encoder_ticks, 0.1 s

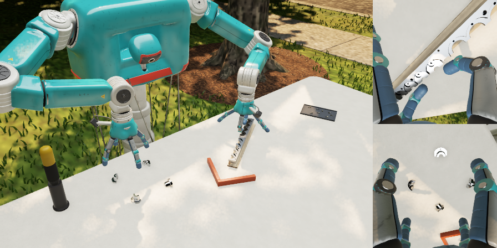R joints 63 61 -79 128 72 -79 -8, 331 -221 128, 0 0 -100, 0 100 0, 126, tips 0 -73 123, 72 0 123, 0 72 123, -72 0 123. L joints 37 53 -54 113 -121 88 -1, 374 261 57, 0 0 -100, 49 -87 0, 37, tips 0 25 111, 95 0 110, 0 -25 111, -96 0 109. Torso joints 486. Base. Camera 1072 -571 734, -67 53 -53, 62 79 0
2768,2737,1152,3506,2867,1153,1955,126,0,-73,123,72,0,123,0,72,123,-72,0,123,2465,2648,1430,3331,670,3046,2039,37,0,25,111,95,0,110,0,-25,111,-96,0,109,486,0,0,2048

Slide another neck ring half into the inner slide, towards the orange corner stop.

2770,2737,1153,3508,2868,1152,1958,126,0,-73,123,72,0,123,0,72,123,-72,0,123,2467,2649,1432,3332,673,3048,2039,37,0,25,111,96,0,109,0,-25,111,-96,0,108,486,0,0,2048
